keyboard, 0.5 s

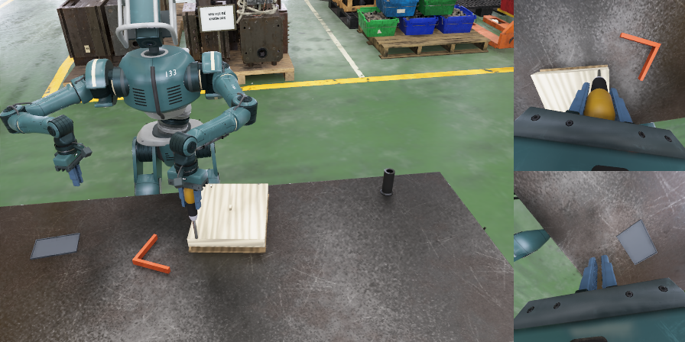R -646 847 1267, 0 100 0, -21 0 -98, 10. L -236 835 1104, -1 100 -1, -94 -1 35, 36. Base. Camera 1035, -2 55 84, 100 4 0

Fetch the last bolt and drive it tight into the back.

L> x36
